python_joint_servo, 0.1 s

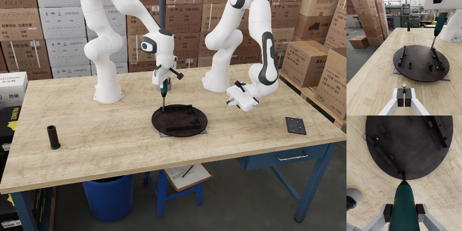R joints 44 -16 5 158 2 38 -1, 312 -75 203, 0 0 -100, 75 -67 0, 36. L joints -15 16 6 145 80 74 19, 466 247 135, 8 -95 -30, -100 -8 -1, 2. Camera 1710 -426 961, -80 23 -56, 26 97 4
right.servo_j([0.771, -0.287, 0.083, 2.760, 0.034, 0.669, -0.021])
right.gripper.move(0.036)
left.servo_j([-0.254, 0.284, 0.100, 2.538, 1.394, 1.285, 0.331])
left.gripper.move(0.002)

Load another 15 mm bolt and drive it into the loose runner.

right.servo_j([0.770, -0.282, 0.083, 2.766, 0.033, 0.660, -0.022])
right.gripper.move(0.027)
left.servo_j([-0.260, 0.323, 0.127, 2.549, 1.472, 1.361, 0.277])
left.gripper.move(0.000)
